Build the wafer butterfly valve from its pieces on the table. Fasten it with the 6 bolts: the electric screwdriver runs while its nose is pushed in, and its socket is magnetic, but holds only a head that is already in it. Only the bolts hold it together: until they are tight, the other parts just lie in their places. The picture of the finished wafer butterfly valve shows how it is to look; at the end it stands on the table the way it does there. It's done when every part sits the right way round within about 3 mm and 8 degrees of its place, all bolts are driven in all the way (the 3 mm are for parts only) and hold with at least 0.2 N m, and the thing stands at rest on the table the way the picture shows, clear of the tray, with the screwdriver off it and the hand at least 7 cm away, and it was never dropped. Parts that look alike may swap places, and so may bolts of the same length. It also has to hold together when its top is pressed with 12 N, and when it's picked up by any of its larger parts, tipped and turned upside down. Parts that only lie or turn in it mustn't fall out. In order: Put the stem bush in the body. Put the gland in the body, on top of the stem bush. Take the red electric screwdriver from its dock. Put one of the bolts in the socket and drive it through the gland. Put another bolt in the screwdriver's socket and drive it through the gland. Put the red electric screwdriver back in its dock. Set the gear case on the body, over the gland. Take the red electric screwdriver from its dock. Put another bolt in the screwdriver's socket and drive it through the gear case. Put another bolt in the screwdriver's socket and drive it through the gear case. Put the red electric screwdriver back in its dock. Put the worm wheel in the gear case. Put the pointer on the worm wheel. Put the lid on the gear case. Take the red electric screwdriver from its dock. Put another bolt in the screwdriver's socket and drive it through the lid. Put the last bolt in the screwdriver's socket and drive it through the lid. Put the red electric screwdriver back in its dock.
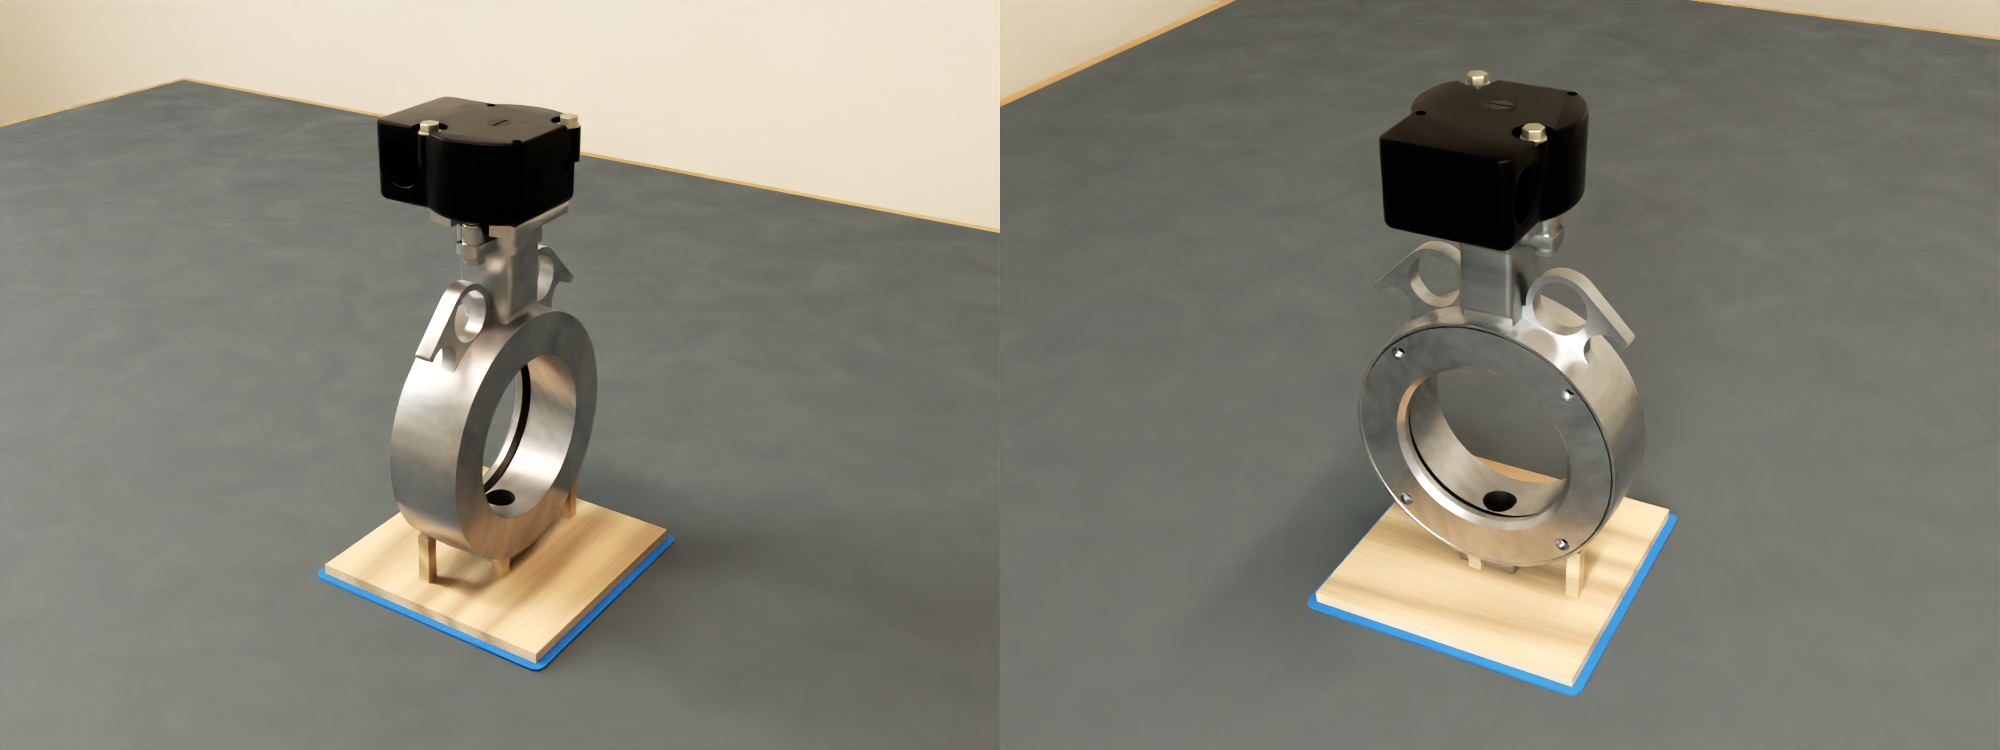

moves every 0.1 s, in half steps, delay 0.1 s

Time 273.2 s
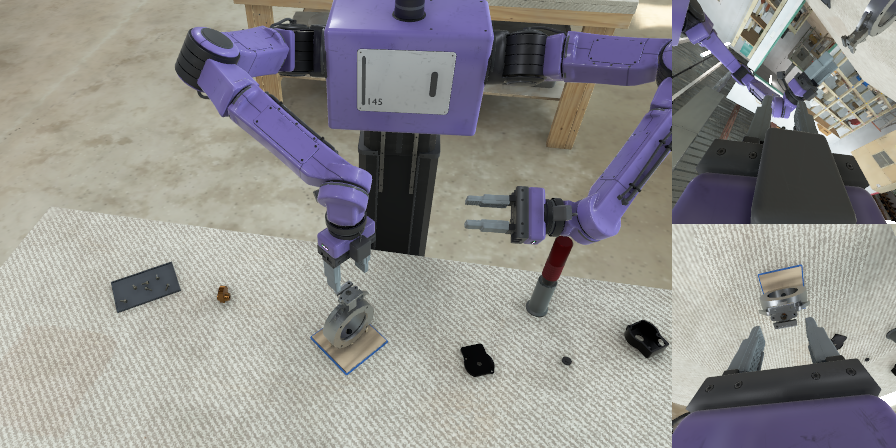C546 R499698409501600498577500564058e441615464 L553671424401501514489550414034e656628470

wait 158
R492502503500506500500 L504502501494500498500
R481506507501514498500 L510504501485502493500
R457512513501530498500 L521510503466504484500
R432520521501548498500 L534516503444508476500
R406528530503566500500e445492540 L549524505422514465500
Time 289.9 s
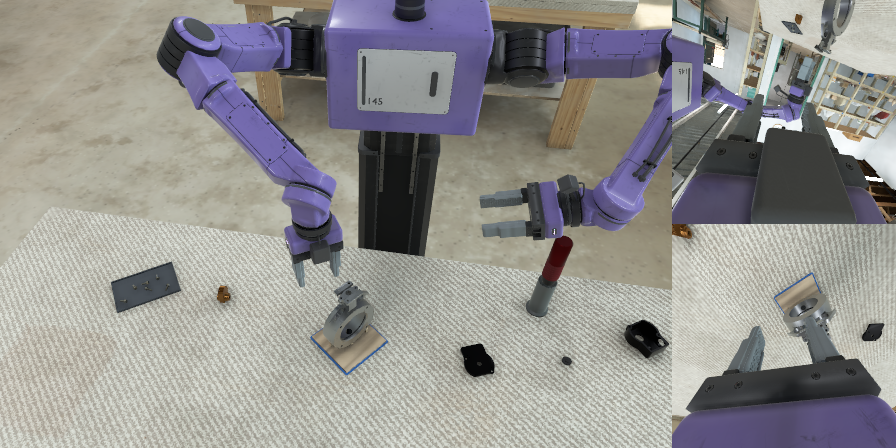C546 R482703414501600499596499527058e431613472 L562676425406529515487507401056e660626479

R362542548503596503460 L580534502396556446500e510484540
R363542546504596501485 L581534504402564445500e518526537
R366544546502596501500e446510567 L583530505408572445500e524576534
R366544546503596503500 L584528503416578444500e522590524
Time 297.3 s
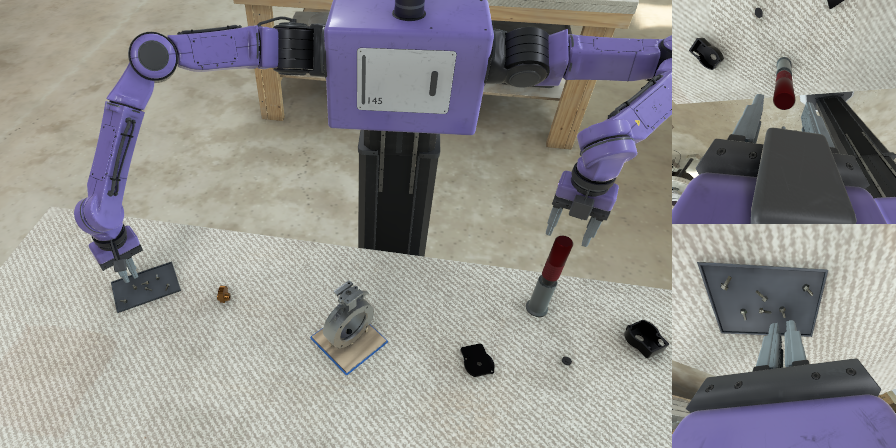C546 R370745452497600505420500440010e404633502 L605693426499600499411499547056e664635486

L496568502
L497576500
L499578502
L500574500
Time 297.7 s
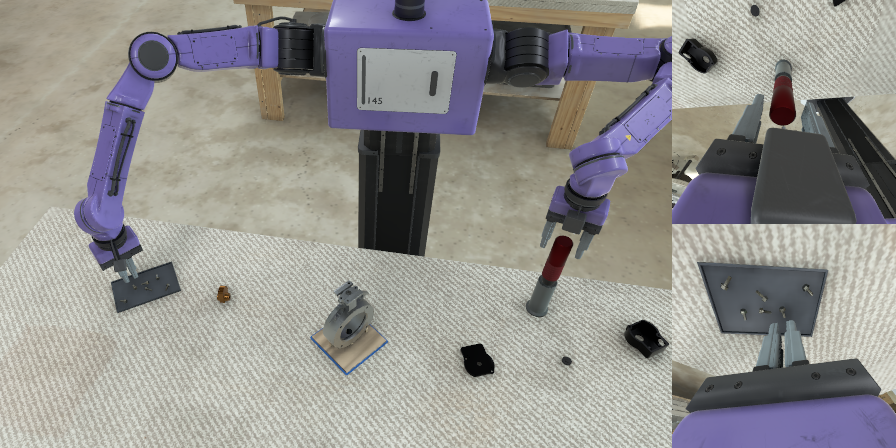C546 R370745452497600505420500440010e404633502 L605702426499600500411499547056e664635485

L502566501e496502486
Re499504504 L500550500
L502536501e498504493
hold
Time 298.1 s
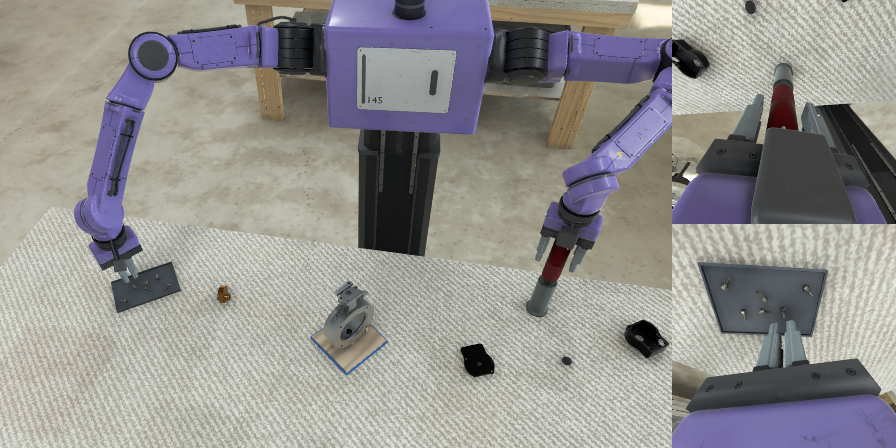C546 R370745451497600504420500440010e404632501 L605712426499600500411499547056e663635483

hold
L500504500
hold
hold
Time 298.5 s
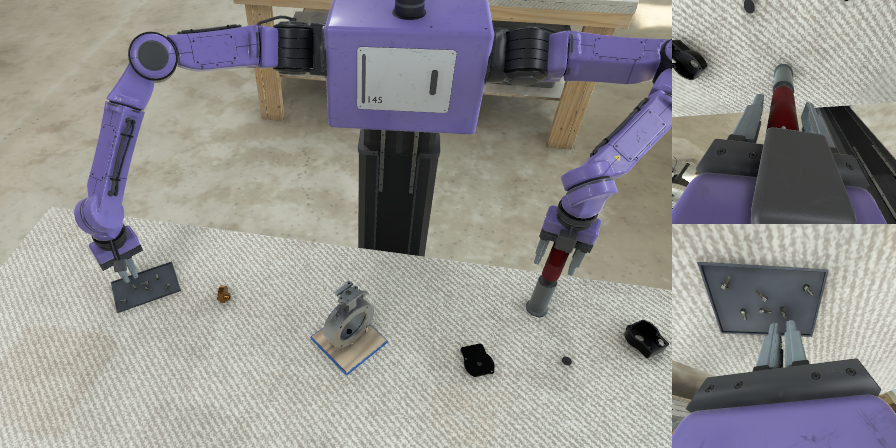C546 R370745452497600505420501440010e404632501 L605714427499600499411499547056e663635482

L500500500500500500460
L500500500500500500460
L500500500500500500460
L499500502500500500490
L499500502500500500490
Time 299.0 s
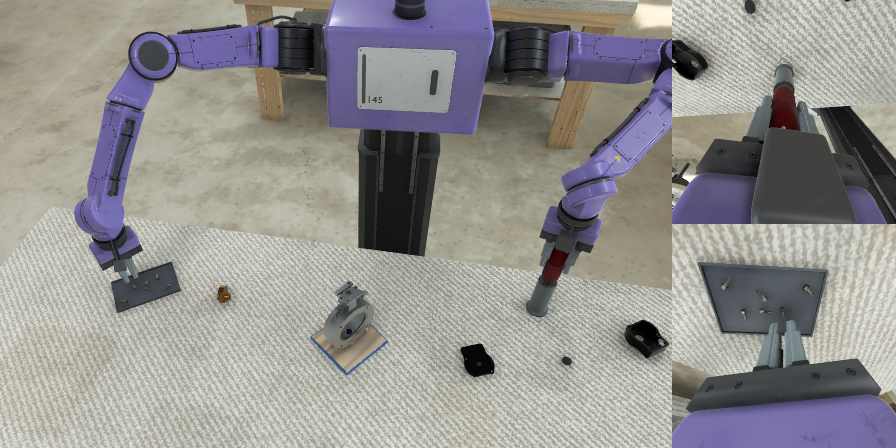C546 R371745452497600505420500440010e404632501 L605714426499600499411500547035e663635482

L499500502500500500490
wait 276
R500502500500498500500
R500506497500496500500
R501512496500492500500
R501516493500490500500
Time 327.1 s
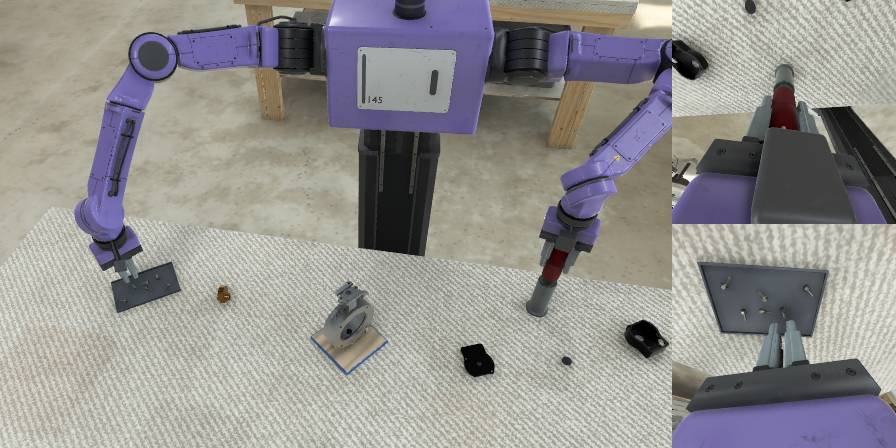C546 R371745451497600505421500439010e404633501 L605714426500600499411500547035e663635482

R501522493500490500500
R502524494500490500500
R501524496e502520491
R503520497
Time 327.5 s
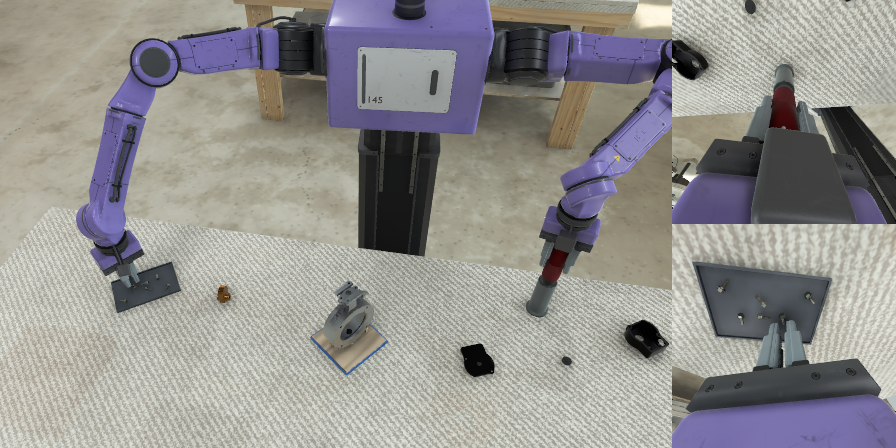C546 R371748450497600505424501435010e404635499 L605714426500600499411500547035e663635482

R501514498
R500508500
hold
hold
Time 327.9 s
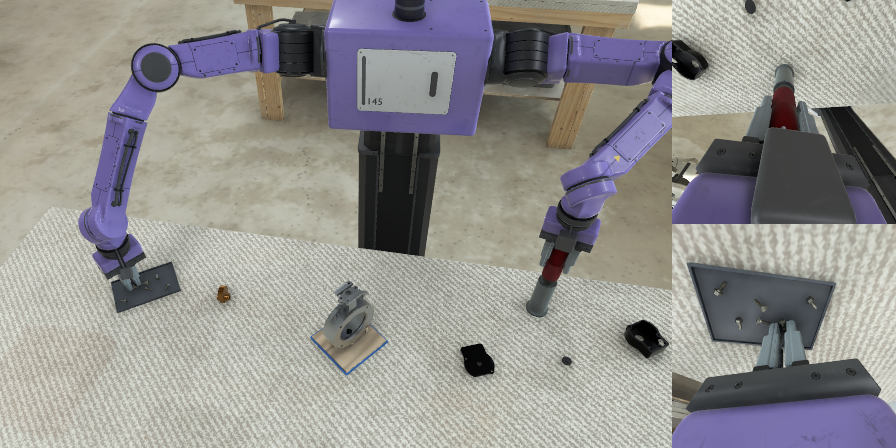C546 R371751450497600505425501434010e405637498 L605714426500600499411500547035e663636483

hold
R500500500500500500490
hold
hold
hold
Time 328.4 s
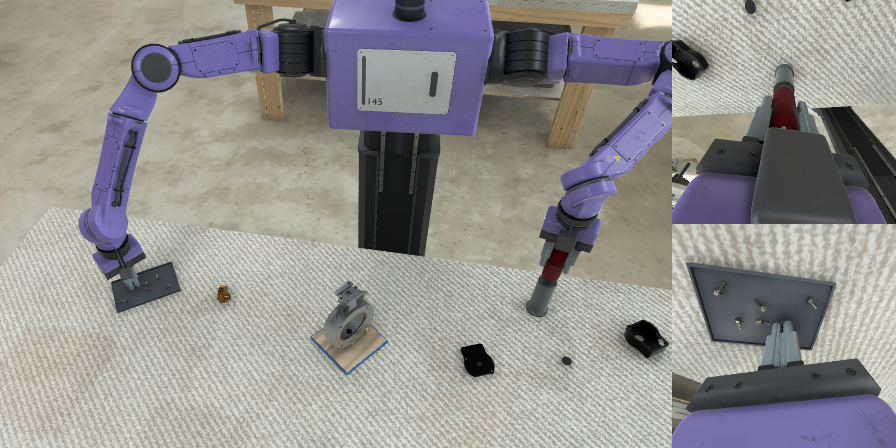C546 R371751450497600504425501434002e405637498 L605714426500600499411500547035e663636483

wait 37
R500496500 L500496500
R499490502 L500488500
R499474502 L500474500
R502456501 L500454500
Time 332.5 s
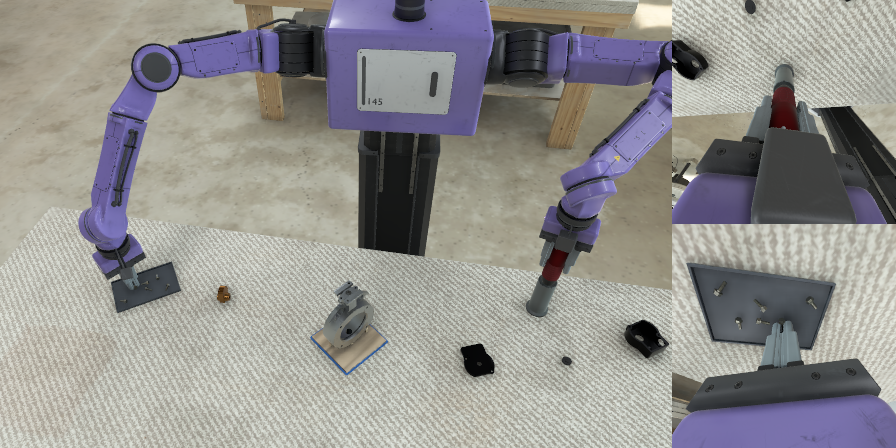C546 R371750450497600505425501434002e405637498 L605714426500600499411500547035e663636483

R513440500501498496500 L500436500
R533432499501494490500e492464540 L500420500
R561432497501488483500 L500410500
R592438491501484474500 L500406500
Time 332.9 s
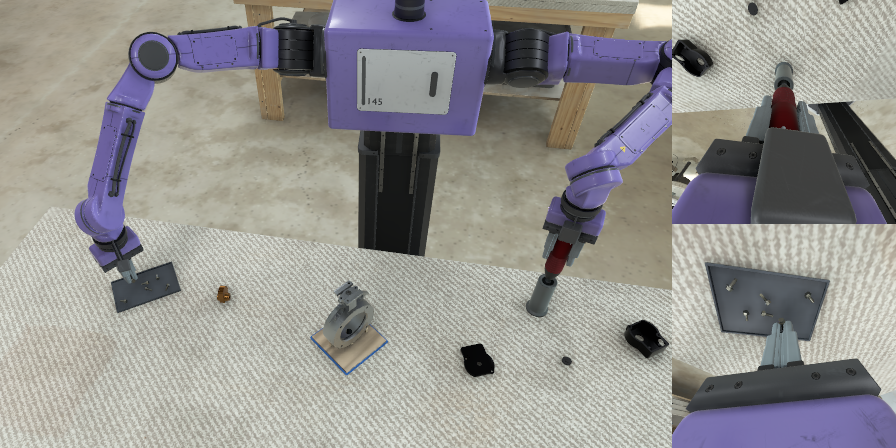C546 R372743450498600504425501433002e404632502 L605706426499600499411500546035e664636485

R615446488502480467500e496480536 L494406500501500498500
R635452484501476462500 L486408501
R645454484501474459500e497494521 L468412504501498498500
R652454485501472459500 L444416507500496500500
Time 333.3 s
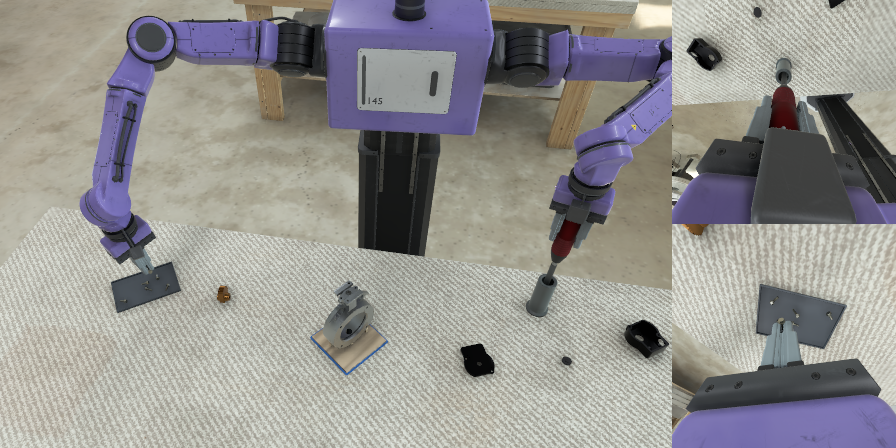C546 R389734448514599505434513426002e403628509 L604691426499600500411500547035e664633485

R654452487500472457500e497498516 L419420512500494500500
R655454488497474458500 L396424517500494500500
R654454489495474456500 L382426518500492500500
R654456489492476457500e497508503 L377430518500492500500
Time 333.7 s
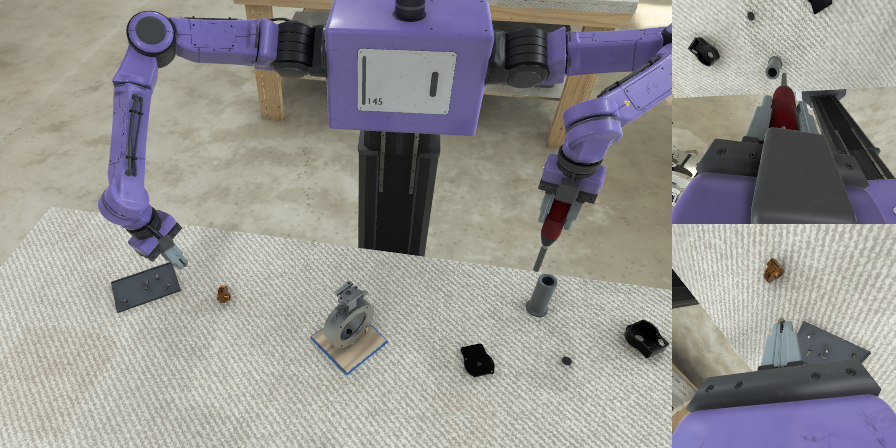C546 R409728446530595508447523418002e403627510 L595681428500600500410500544035e660622481

R652454488491476455500 L374430518500492500500
R652452485491476455500 L374432518499492502500
R649450486491476455500e502508486 L371430519499492502500e403410462
R648448487488476456500 L368428519499492502500
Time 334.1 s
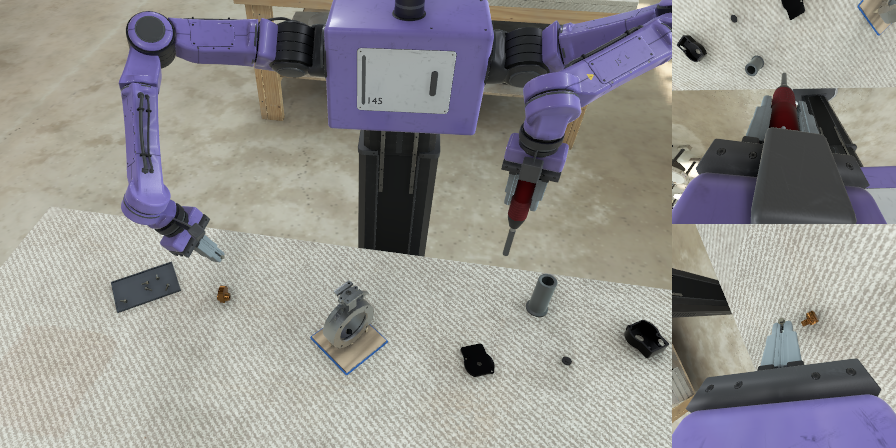C546 R431721444549587509463530412002e403628510 L577671430501600500409501541035e648605473

R648448487486478454500 L365428519500492503500
R649448486485480456500 L362426519502492501500
R651448484484482454500 L364424518500492503500e387436482
R652450482482484456500 L368422516499492502500
